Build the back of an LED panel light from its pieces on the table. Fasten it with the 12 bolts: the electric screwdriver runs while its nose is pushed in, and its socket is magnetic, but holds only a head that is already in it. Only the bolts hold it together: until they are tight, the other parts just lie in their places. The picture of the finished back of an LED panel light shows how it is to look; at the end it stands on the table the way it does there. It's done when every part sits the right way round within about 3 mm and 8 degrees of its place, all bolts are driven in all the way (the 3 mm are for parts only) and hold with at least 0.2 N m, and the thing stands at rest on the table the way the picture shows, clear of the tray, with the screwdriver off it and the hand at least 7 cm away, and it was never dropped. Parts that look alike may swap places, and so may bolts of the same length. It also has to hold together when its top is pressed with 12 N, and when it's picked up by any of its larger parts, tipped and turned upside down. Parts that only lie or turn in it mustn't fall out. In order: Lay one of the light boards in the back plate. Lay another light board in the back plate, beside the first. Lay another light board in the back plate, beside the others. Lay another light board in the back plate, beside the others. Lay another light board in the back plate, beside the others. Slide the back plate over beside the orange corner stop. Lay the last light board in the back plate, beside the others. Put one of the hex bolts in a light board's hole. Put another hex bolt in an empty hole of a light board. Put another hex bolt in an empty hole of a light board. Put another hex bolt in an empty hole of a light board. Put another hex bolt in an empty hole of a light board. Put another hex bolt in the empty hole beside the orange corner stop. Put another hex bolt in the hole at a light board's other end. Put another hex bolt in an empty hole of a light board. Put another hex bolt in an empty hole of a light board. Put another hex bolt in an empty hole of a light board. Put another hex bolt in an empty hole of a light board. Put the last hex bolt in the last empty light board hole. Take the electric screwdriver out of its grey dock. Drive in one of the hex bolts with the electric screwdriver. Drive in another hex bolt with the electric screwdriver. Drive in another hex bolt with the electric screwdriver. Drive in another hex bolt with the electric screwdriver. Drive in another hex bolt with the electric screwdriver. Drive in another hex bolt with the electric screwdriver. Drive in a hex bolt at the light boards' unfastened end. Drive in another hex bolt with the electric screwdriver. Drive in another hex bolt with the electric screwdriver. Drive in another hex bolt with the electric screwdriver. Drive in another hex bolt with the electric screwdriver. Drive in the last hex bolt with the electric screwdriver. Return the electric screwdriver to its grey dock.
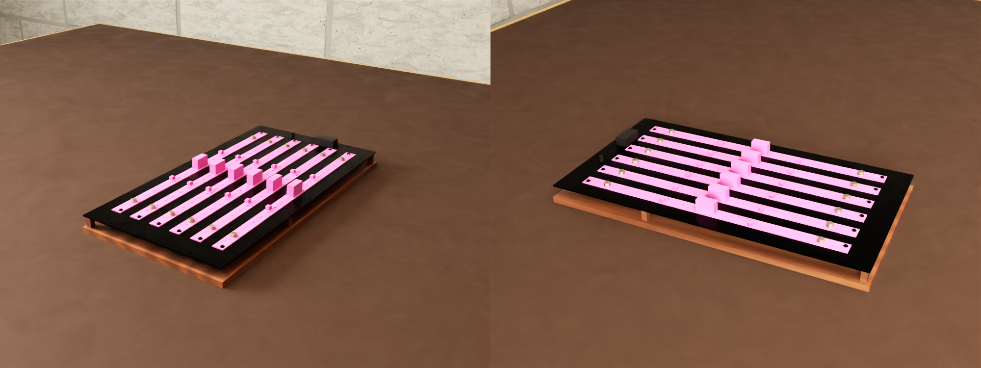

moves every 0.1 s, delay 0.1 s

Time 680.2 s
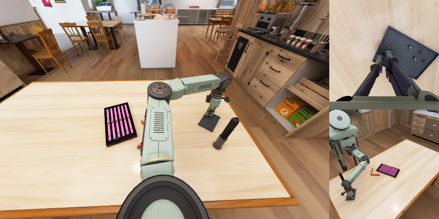C544 R577637379502600499480499402006e496570338 E498545

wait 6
R500498500
R500496500
R497493498
R491491496500499500500
R480488492500497500500
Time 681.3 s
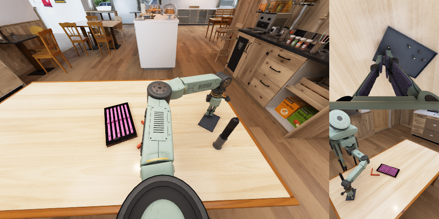C544 R577635378502600499480499402006e494568338 E498545

R469488487500495500500
R461488484500494500500
R457489483499494500500
R455489483499494500500
R453488483499493500500
